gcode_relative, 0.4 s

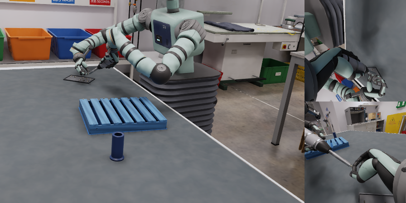R 504 -72 62, -45 67 -60, 82 57 3, 0, tips 15 34 90, 16 45 92, 5 37 57. L 444 10 140, 44 -66 -60, 86 14 48, 25, tips 14 -18 104, 22 -55 105, 5 -56 105. Base. Camera 1025 1567 567, -46 -82 -35, -88 46 9

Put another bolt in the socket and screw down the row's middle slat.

T1 G91 G1 X-0.7 Y1.8 Z1.2
T2 G91 G1 X0.0 Y0.0 Z0.0 A0.0 B0.0 C0.0 S10.9
T2 M100 (thumb) -1.0 0.0 0.1
